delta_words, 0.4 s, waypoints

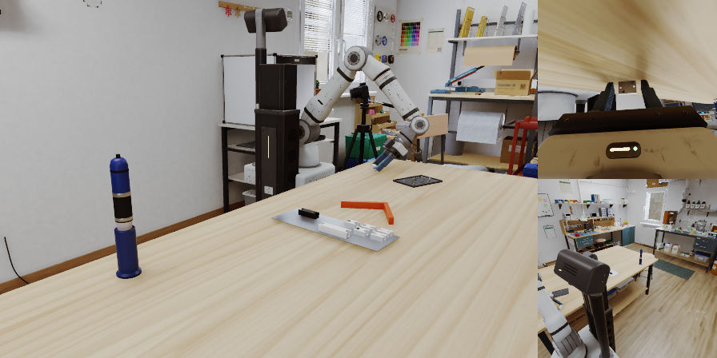R 431 370 1614, -70 71 -6, 8 0 -100, 47. Base. Camera 1147, 0 25 97, 100 0 0

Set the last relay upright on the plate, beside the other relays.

R left 1 up 6 tipright 4 B500500500
